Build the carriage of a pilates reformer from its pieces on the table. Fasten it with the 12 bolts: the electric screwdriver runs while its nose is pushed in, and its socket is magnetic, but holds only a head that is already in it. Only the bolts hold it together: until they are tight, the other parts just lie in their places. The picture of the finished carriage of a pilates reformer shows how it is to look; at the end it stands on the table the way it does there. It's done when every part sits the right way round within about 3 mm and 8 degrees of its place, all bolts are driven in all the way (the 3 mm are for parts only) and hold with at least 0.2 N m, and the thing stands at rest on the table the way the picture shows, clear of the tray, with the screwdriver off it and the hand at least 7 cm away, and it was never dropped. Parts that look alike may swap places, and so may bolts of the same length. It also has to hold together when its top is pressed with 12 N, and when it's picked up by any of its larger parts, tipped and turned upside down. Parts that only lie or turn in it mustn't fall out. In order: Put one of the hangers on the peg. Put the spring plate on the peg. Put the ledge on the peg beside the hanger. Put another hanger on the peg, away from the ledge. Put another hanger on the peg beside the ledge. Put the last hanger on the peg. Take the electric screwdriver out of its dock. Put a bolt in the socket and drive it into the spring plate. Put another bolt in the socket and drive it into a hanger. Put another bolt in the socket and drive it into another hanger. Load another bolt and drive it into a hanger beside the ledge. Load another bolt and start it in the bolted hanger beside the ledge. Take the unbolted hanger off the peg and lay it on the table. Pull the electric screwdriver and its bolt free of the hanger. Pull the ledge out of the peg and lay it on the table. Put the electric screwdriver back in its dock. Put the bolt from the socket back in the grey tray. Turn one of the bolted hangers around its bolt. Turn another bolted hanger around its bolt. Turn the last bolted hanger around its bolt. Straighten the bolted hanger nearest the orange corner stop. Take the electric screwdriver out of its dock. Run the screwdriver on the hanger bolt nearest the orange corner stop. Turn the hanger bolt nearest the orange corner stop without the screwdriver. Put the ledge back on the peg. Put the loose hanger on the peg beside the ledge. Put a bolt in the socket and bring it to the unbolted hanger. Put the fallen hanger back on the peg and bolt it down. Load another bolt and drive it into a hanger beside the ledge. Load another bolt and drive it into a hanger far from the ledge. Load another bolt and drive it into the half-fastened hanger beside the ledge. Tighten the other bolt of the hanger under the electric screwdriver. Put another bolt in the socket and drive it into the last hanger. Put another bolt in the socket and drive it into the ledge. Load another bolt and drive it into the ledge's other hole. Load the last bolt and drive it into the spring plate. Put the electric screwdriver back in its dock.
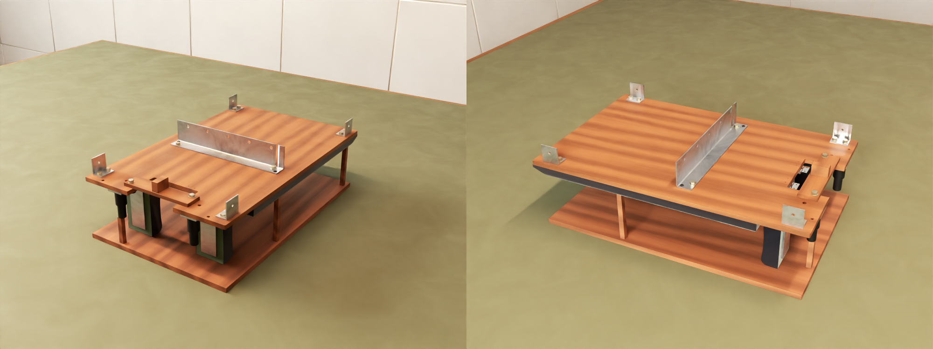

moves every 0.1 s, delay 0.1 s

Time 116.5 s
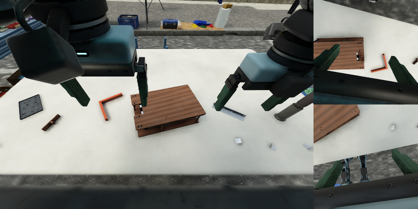C552 R552557294500600500600500500110e619537279 L477546288500600500400500500110e404513290

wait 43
R500501500 L500501500
hold
Re502496497 Le499496500
hold
R500501500e503492494 L500501500e497491499
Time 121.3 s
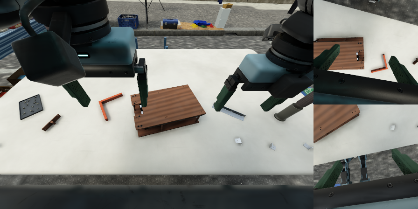C552 R552557294500600500600500500110e620536278 L477546289500600500400500500110e404512290

Re504491493 Le497491499
Re504487492 Le497488498
Re503489492 Le497490498
Re503488492 Le497489497
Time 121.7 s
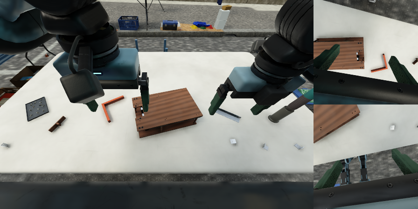C551 R553566295500600500600500499110e622540275 L478555290500600500400500501110e403516291

Re503487491 Le497487496
Re502487491 Le498488496
Re502487492 Le498488495
R500500500e502488492 L500500500e498489495
